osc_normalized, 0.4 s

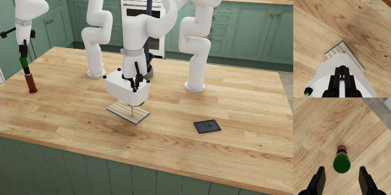R 348 -599 259, 19 -20 -96, -70 -71 0, 58. L 487 81 241, -1 0 -100, 50 -86 0, 8. Camera 1362 370 815, -79 -21 -58, -26 97 0

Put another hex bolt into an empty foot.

[0.000, 0.000, 0.000, 0.000, 0.000, 0.000, -0.31, 0.001, 0.000, -0.017, 0.000, 0.000, 0.000, 1.00]
